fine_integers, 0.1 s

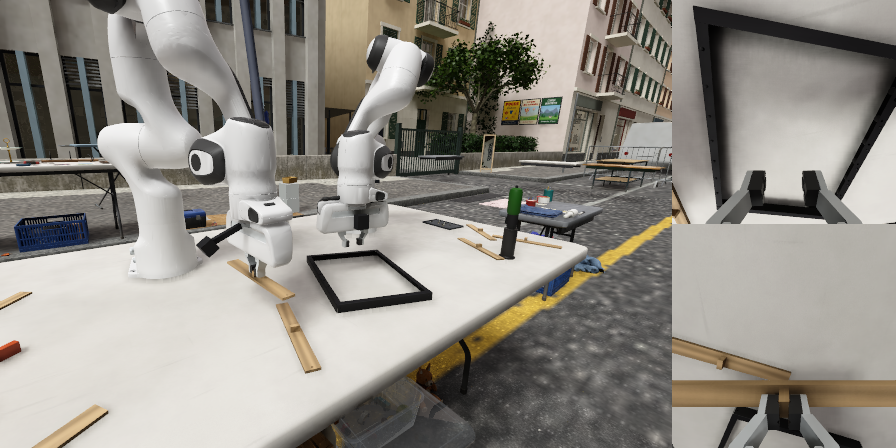R 439 -268 104, 0 0 -100, -100 -5 0, 7. L 387 33 93, 1 0 -100, 22 98 0, 30. Camera 1008 -523 355, -76 61 -25, 62 78 2
43918,-26750,10422,-22797,21605,-34,675,38719,3326,9350,3401,31158,-3,3024

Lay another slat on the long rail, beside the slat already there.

42483,-22399,10740,-24322,19867,-11,0,38605,8887,9539,2031,31367,65,3024
